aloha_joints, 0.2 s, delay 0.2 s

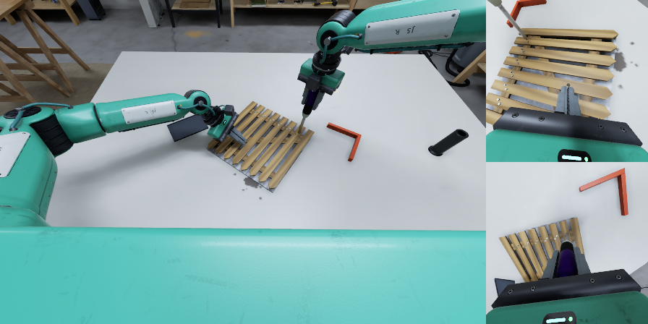R joints 115 36 -127 98 -72 67 92, 612 -213 176, 0 0 -100, -64 -77 0, 29. L joints 70 34 -91 95 -75 49 -78, 555 9 50, -12 -66 -74, -83 48 -29, 2. Torso joints 593. Base. Camera 124 1 608, 52 0 -86, 1 -100 0
[1.230, 0.600, -1.586, 1.663, -1.307, 0.858, -1.367, 0.02, 2.012, 0.620, -2.216, 1.704, -1.253, 1.168, 1.601, 0.27, 0.593, 0.000, 0.000, 0.000]

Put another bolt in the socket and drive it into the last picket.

[1.259, 0.437, -1.657, 1.669, -1.379, 0.725, -0.902, 0.00, 2.011, 0.620, -2.215, 1.702, -1.249, 1.171, 1.597, 0.00, 0.593, 0.000, 0.000, 0.000]
